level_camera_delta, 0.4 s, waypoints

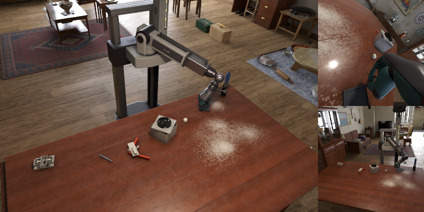R 357 1097 1263, -9 99 5, -76 -4 -65, 0, tips 18 41 103, 20 54 103, 7 33 75, -8 29 68, -17 30 61. Base. Camera 1919, 2 66 75, 100 -3 0

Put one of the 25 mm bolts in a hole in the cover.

R496487480508483517500t500503498i501497498m500500499r500500499l501500501 B500501500
